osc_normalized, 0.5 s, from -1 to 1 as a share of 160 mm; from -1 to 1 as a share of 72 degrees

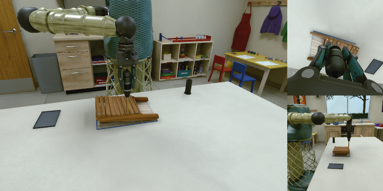R 744 -9 219, 0 0 -100, 19 -98 0, 35. Base. Camera 1463 4 517, -89 8 -45, 8 100 2

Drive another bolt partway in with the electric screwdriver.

[0.001, -0.001, -0.037, 0.000, 0.000, 0.000, 0.55, 0.000, 0.000, 0.000]
